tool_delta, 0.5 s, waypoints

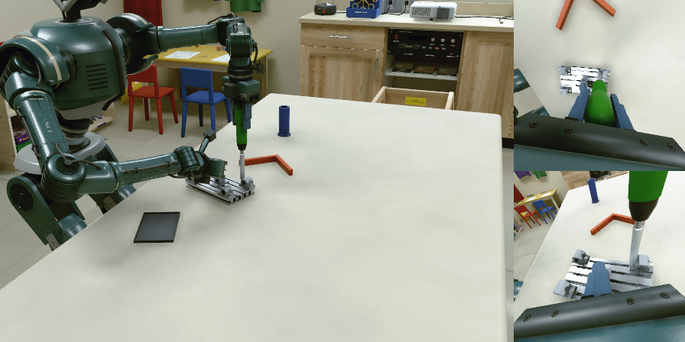R -116 617 1444, 32 47 82, 93 0 -36, 0. L -47 475 1441, 0 100 0, 62 0 -78, 36. Base. Camera 682, 0 39 92, 100 1 0

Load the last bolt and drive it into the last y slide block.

R500500500 L500500503500500500490
